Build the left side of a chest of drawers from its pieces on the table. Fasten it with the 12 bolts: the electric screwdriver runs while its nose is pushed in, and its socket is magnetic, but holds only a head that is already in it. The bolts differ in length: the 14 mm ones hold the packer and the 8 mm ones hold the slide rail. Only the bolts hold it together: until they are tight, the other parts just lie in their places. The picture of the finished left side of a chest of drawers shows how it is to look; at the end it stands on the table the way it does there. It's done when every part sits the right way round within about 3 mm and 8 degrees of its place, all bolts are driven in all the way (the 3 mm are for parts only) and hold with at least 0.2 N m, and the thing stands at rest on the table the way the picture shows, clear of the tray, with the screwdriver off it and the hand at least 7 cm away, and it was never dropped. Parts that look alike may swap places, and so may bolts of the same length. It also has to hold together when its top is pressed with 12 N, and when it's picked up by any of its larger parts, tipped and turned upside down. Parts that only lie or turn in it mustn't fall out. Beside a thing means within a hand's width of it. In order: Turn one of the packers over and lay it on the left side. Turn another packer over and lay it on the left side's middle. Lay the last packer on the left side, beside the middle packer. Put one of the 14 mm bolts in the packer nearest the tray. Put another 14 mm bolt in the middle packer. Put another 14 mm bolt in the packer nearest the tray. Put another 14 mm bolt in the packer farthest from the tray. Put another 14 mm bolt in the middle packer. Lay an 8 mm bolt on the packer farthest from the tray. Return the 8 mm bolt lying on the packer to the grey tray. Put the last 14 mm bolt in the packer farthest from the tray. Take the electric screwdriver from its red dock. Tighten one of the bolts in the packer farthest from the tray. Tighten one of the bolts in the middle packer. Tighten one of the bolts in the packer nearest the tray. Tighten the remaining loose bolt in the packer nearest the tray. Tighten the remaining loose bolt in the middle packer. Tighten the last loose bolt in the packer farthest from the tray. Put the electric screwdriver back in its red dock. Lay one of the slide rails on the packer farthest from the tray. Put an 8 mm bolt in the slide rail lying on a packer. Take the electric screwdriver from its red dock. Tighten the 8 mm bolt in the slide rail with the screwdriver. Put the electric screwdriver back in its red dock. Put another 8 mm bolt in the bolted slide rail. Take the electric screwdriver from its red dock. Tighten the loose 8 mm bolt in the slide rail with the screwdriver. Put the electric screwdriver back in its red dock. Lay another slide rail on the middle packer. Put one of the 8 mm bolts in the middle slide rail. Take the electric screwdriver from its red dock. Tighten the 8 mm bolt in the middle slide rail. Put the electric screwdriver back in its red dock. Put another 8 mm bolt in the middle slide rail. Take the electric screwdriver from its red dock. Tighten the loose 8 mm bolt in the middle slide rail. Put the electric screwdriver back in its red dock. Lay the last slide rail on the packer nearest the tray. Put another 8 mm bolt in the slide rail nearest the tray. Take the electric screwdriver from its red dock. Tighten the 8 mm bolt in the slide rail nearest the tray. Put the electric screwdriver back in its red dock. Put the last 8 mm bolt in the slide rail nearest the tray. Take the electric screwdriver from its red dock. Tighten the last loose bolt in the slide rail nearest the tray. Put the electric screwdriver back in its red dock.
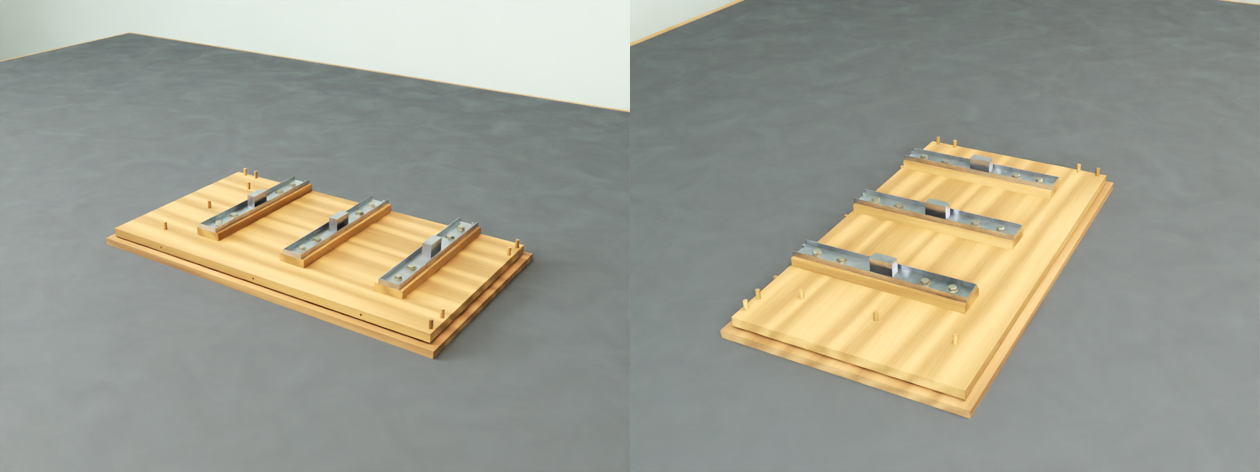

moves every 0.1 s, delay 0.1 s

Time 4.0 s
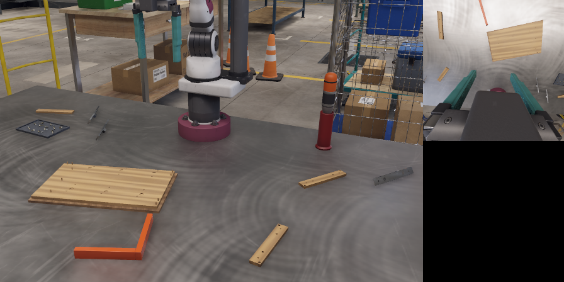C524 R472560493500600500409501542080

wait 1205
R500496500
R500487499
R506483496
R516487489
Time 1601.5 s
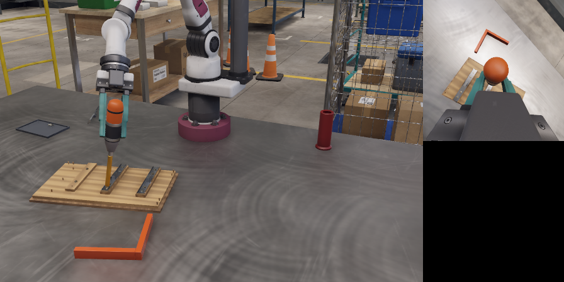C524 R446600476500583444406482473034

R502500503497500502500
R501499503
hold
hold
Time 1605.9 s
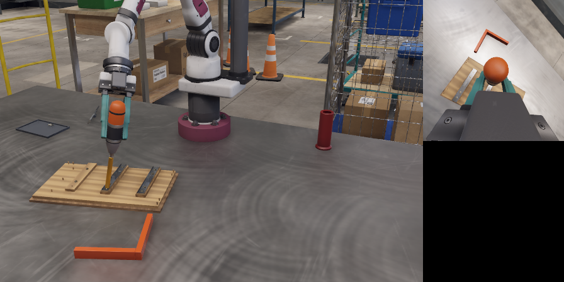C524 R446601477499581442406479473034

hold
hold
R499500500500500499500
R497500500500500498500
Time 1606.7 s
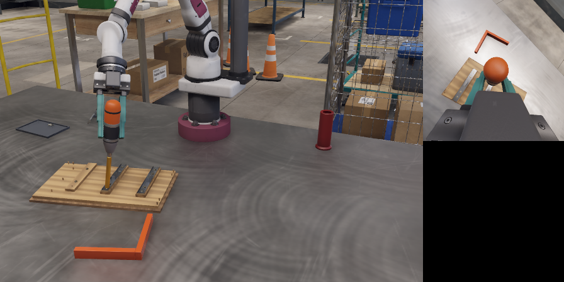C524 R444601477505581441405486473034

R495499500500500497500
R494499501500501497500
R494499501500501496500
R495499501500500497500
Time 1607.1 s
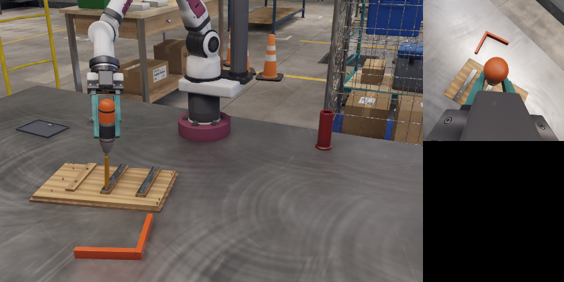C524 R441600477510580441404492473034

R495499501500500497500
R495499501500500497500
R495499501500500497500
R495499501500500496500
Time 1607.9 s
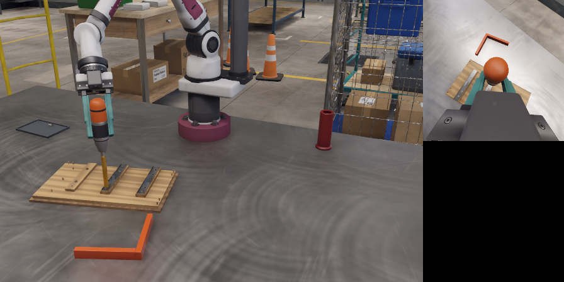C524 R439600477516579440404499473034

R500502500
R500503500
R500504501
R500505501
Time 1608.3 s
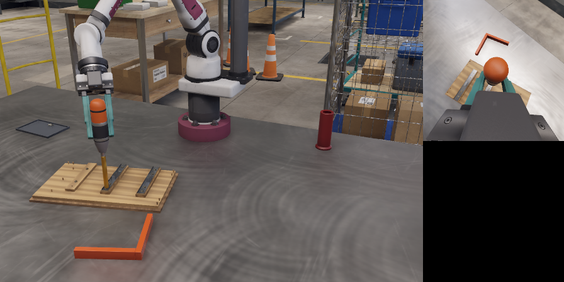C524 R439601477516578440404499473034

R500505501
hold
R500504500
hold
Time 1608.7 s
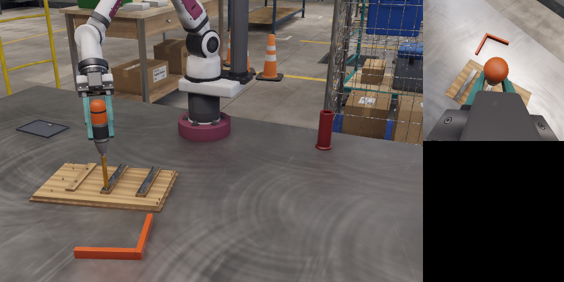C524 R438601477516578440404499473034

hold
R500503499
hold
hold
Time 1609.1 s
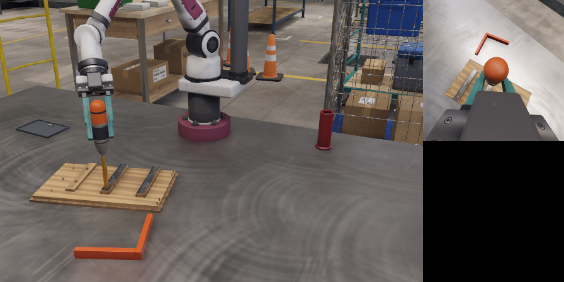C524 R439601477516579441404499472034

hold
hold
hold
hold
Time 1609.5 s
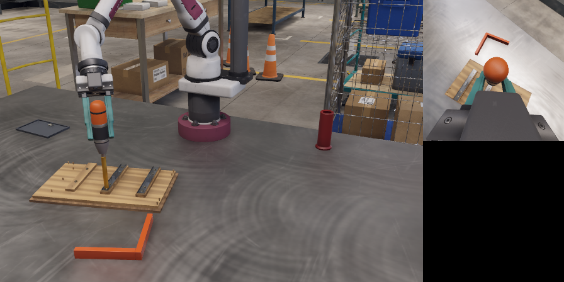C524 R439601477516579441404499473034

hold
R499504500
hold
hold
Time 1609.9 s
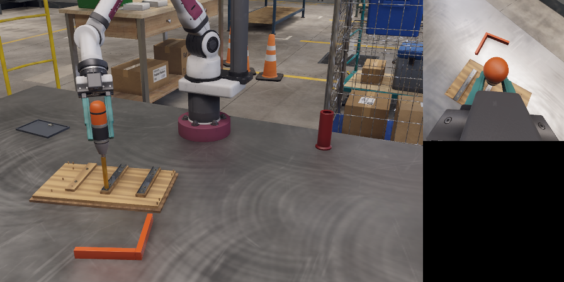C524 R438602477517579440404500473034

hold
hold
hold
R500504500
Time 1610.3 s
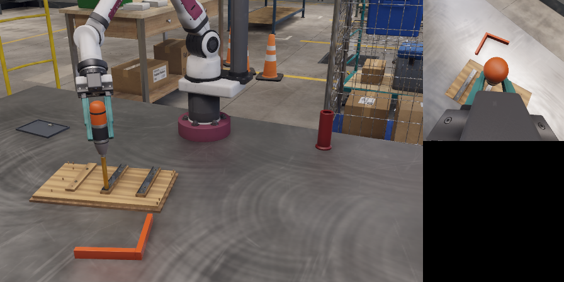C524 R438602477517579440404499473034

hold
hold
hold
hold
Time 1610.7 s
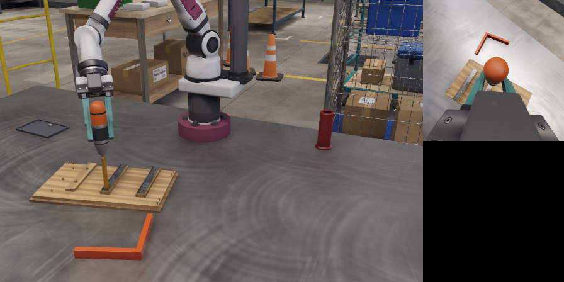C524 R438602477516579440404499473034

hold
R500504500
hold
hold
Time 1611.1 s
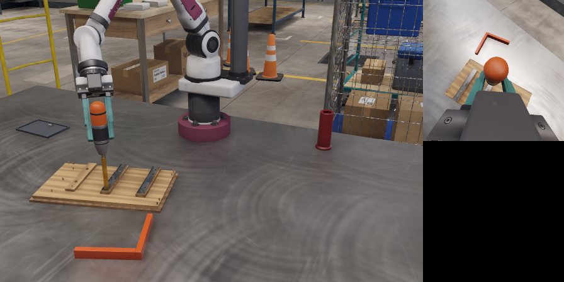C524 R438602477517579441404499472034

hold
hold
hold
hold
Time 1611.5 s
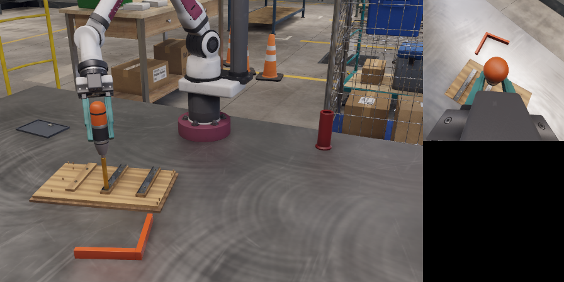C524 R438602477516579440404499473034

hold
hold
hold
hold
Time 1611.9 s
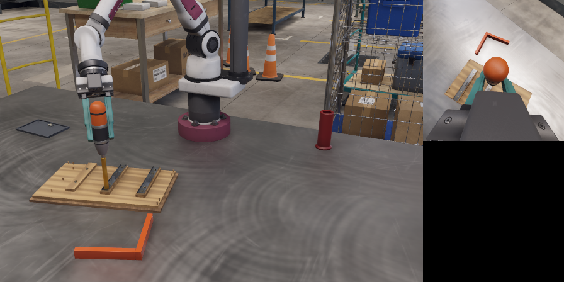C524 R438602477516579440404499473034

hold
hold
hold
hold
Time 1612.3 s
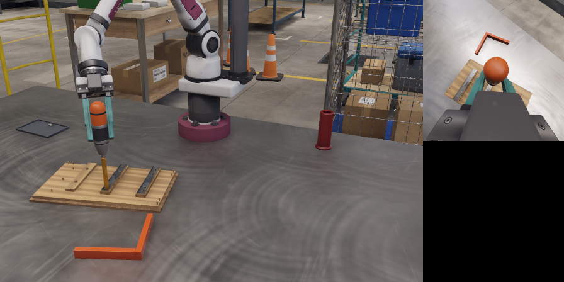C524 R438602477516579440404499473034

hold
hold
hold
hold
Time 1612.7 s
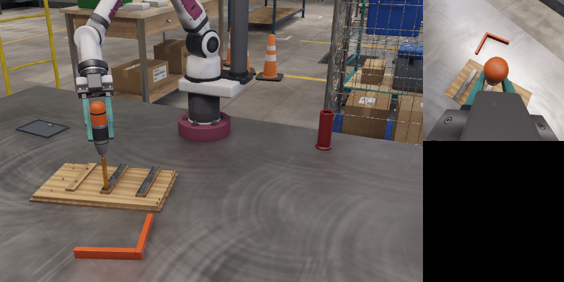C524 R438602477516579440404499473034

hold
hold
hold
hold
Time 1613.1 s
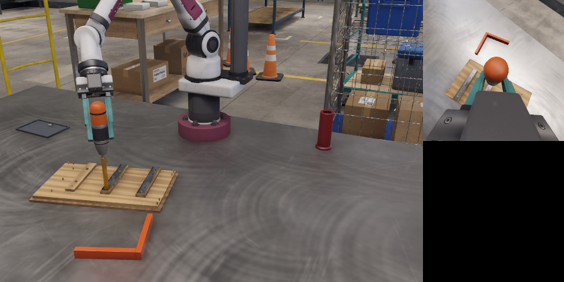C524 R438602477516579440404499473034

hold
hold
hold
hold
